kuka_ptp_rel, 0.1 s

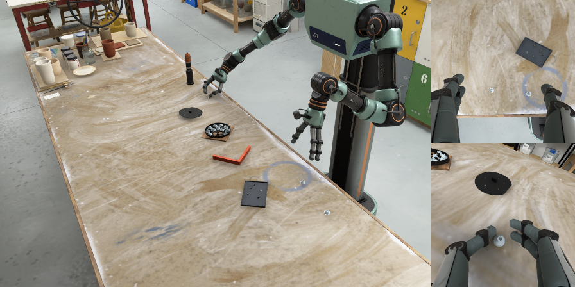R joints -12 49 47 141 -45 -37, 420 -602 33, 79 24 -56, 44 -86 26, 23, tips 0 -20 145, 12 19 147, -12 20 146. L joints 12 30 119 25 -108 92, 502 358 257, 36 10 -93, -14 -98 -16, 126, tips 0 75 145, 12 -74 147, -12 -74 147. Torso joints 781. Base. Camera 1275 1287 1108, -35 -75 -57, -89 46 -6

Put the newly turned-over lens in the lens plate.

R: PTP_REL {A1 2.39, A2 0.74, A3 -1.15, A4 -6.58, A5 -3.37, A6 2.55}
R: GRIP(15.1)
R: SET_thumb({thumb_x 0.0, thumb_y 2.3, thumb_z -1.0})
R: SET_index({index_x 0.0, index_y -1.8, index_z -0.5})
R: SET_middle({middle_x 0.0, middle_y -1.0, middle_z -0.5})
